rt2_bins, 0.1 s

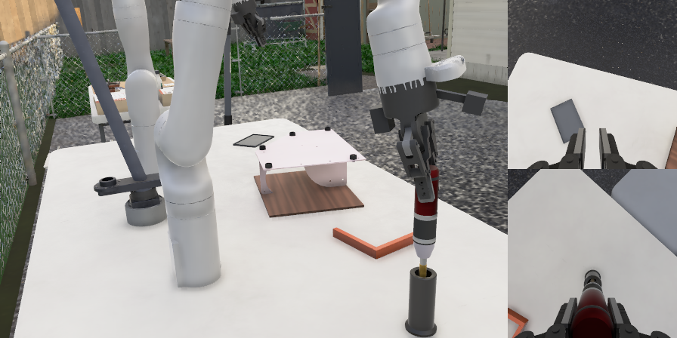R 352 -636 248, 16 -17 -97, -73 -69 0, 32. L 479 450 381, 41 11 -91, 27 -96 0, 14. Camera -79 -1207 510, 28 91 -32, 95 -31 -6

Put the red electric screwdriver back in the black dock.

0 128 128 121 128 128 128 189 128 128 128 128 128 128 213
